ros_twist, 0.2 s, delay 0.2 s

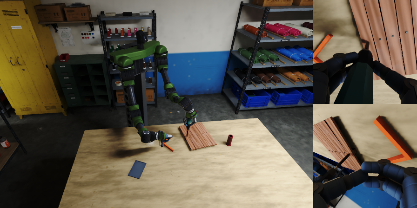R 649 -270 891, 9 70 -71, -65 -50 -57, 0, tips 0 -4 129, 12 4 130, -12 3 130. L 686 -51 939, -9 -4 -100, 79 61 -10, 18, tips 0 17 144, 12 -18 147, -12 -19 147. Base. Camera 1353 -1098 2000, -59 58 -57, 71 71 -1

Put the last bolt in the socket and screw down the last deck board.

right_twist: {linear: {x: 0.000, y: 0.000, z: 0.000}, angular: {x: 0.00, y: 0.00, z: 0.00}}
right_gripper: {position: 0.000}
right_thumb: {thumb_x: 0.000, thumb_y: 0.000, thumb_z: 0.000}
right_index: {index_x: 0.000, index_y: 0.000, index_z: 0.000}
right_middle: {middle_x: 0.000, middle_y: 0.000, middle_z: 0.000}
left_twist: {linear: {x: 0.000, y: 0.000, z: 0.000}, angular: {x: 0.00, y: 0.00, z: 0.00}}
left_gripper: {position: 0.003}
left_thumb: {thumb_x: 0.000, thumb_y: 0.000, thumb_z: 0.000}
left_index: {index_x: 0.000, index_y: 0.000, index_z: 0.000}
left_middle: {middle_x: 0.000, middle_y: 0.000, middle_z: 0.000}
cmd_vel: {linear: {x: 0.000, y: 0.000}, angular: {z: 0.00}}
